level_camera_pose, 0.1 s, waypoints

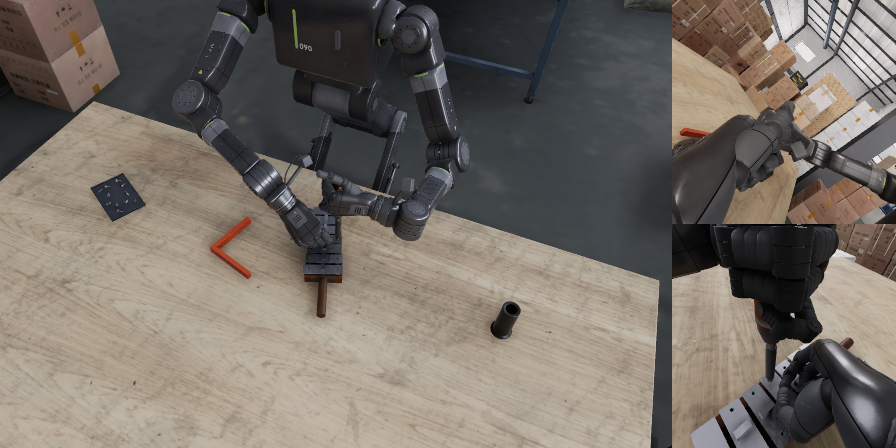R -14 1036 813, 44 87 24, 48 0 -88, 0, tips 18 39 105, 20 50 107, 7 45 65, -10 42 57, -21 41 52. L -15 862 865, -52 -8 85, 84 10 53, 0, tips 66 -95 79, 21 -37 72, 5 -34 67, -11 -33 66, -30 -50 75. Base. Camera 1083, 1 77 64, 100 -1 0
R497759453544587524548500412000t500500500i500500500m500500500r500500500l500500500 L496716466448492585584510553000t500500500i500500500m500500500r500500500l500500500 B500500500

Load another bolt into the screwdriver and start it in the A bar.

R496760453544587524548500412000t500503498i500498499l501499501 L496714466449492585585510552000t498499500i500500496m500499496r500499497l500499500
